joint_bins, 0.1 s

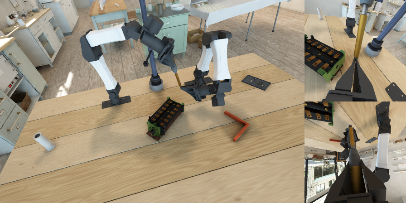R joints 70 -9 91 44 91 0, 196 60 280, 29 76 -59, -93 36 0, 30. L joints 9 18 125 82 29 42, 216 110 129, -46 -82 -34, -87 50 -1, 3. Camera 820 -148 682, -70 9 -70, 23 97 -11

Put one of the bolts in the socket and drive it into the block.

128 128 127 128 128 128 85 128 127 128 129 128 127 0
